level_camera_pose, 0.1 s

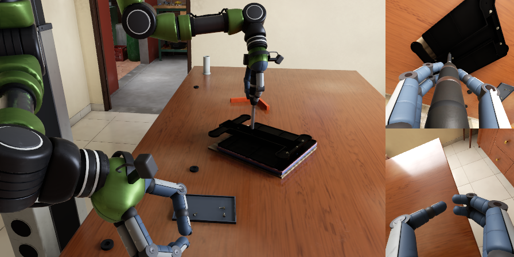R -14 320 325, 73 66 -17, -35 15 -92, 10, tips 0 -14 130, 12 13 131, -12 13 131. L 188 342 964, -3 100 0, 16 0 -99, 19, tips 0 19 145, 12 -19 146, -12 -15 145. Base. Camera 511, -1 42 91, 100 2 0
R497580331573566483465515408010t500500500i500500500m500500500 L547585491497600500516500401019t500500500i500500500m500500500 B500500500

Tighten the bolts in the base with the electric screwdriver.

R496580331573566483465515408009t500501500m500499500 L547588491498600500516500401004t500468483i500527488m500521490
